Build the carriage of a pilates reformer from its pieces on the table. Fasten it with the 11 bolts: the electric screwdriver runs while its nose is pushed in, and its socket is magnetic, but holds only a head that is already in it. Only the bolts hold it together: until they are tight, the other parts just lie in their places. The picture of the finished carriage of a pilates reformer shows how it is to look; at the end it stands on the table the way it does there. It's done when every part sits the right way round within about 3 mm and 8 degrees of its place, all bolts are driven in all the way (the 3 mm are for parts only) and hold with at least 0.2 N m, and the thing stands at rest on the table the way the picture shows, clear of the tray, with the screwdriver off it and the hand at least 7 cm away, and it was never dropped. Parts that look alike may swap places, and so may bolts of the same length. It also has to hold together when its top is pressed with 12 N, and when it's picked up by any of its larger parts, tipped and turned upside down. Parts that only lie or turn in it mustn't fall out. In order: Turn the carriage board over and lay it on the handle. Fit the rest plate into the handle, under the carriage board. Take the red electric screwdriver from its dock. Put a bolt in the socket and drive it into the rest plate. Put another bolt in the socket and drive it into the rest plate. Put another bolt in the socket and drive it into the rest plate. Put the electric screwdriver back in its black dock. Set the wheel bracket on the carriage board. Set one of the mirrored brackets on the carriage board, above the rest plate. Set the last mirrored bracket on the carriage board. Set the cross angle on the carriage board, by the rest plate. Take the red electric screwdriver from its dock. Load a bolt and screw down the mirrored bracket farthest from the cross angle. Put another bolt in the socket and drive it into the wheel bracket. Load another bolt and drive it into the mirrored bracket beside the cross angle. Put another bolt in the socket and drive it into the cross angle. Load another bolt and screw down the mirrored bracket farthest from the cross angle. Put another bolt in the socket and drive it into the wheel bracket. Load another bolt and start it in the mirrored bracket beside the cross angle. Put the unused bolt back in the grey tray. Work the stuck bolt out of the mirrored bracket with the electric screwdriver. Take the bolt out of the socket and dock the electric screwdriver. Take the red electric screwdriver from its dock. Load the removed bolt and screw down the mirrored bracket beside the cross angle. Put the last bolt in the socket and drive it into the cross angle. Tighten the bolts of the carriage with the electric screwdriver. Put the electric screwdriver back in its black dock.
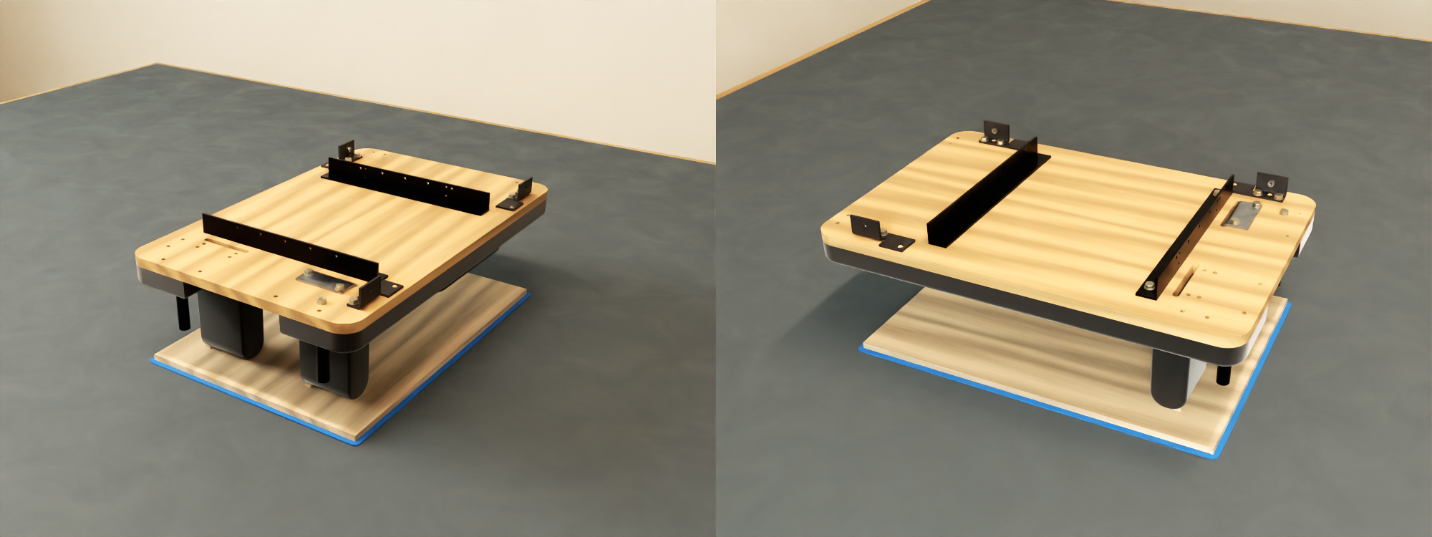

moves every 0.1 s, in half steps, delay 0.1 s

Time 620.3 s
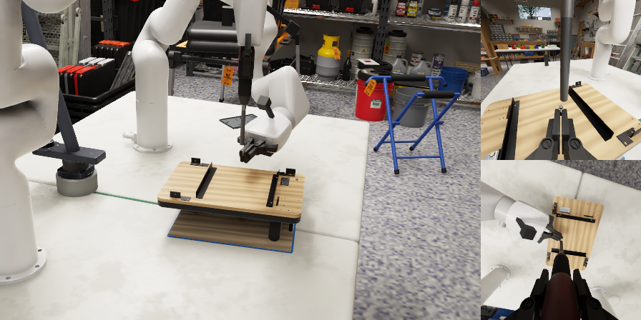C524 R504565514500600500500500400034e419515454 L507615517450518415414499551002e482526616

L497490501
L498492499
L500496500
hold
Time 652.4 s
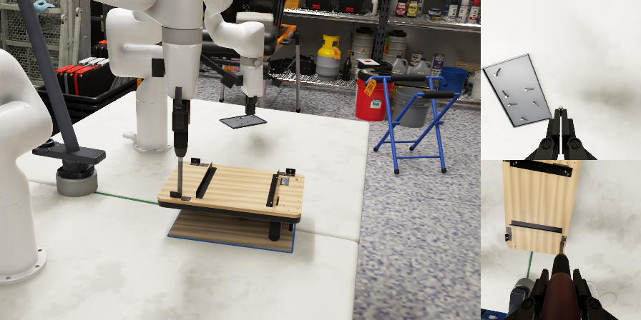C524 R473585486499600501500501400034e368518469 L516633651505600500509500400002e448514592

L521490422499580495500
L521490422497578494500e466500492
L525490420497578494500
R497510498 L524492422496578495500
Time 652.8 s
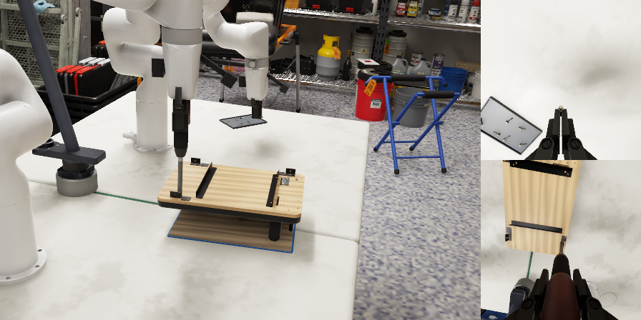C524 R473585486499600501500501400034e368518469 L520631637508600496459500409002e441515589

L524492422494578494500
L520490420493580496500
L519488421493580496500e495492525
L523490423492578498500
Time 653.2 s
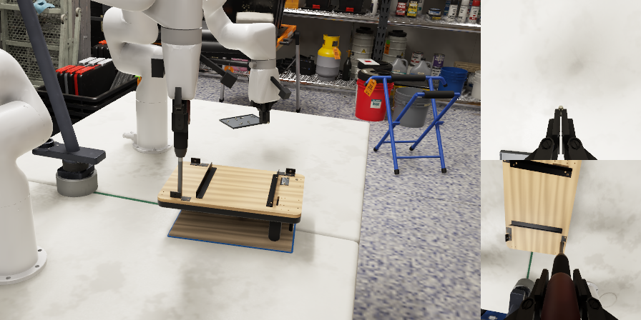C524 R473585486500600501500501400034e368519469 L526629618506599487412500453002e439514591

L521492422492576498500
L519490421489572499500
R496512500 L514488416484566500500
L506488413478554502500
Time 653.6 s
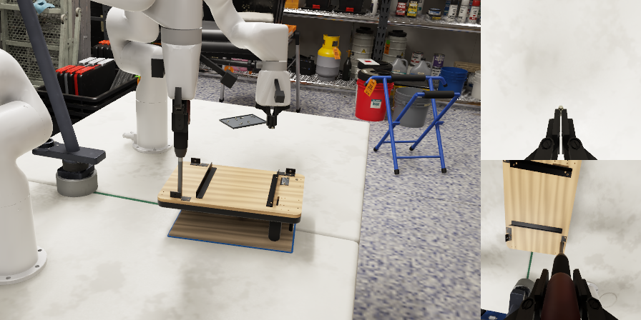C524 R473586486500600501500501400034e368519469 L530626601498597478400499504002e442512598

R497512501 L493488404469542506500
L484484403461528508500
R498512499 L475482398456518512500
L471482394453514514500
